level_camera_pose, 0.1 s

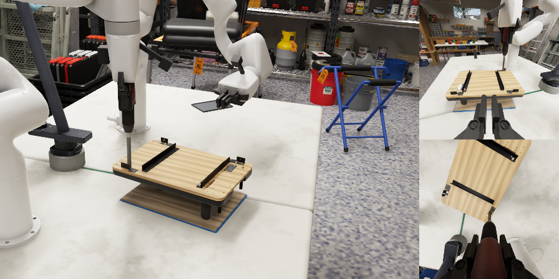R -174 332 967, 3 100 1, 0 1 -100, 33. L 64 408 1206, -49 18 -85, -87 0 50, 8. Camera 610, 2 40 91, 100 -5 0
R456583492503600501500501400033 L516602552451518415413500550008

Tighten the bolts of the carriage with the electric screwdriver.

R456583492502600501500501400000 L516602552451518415413500550009
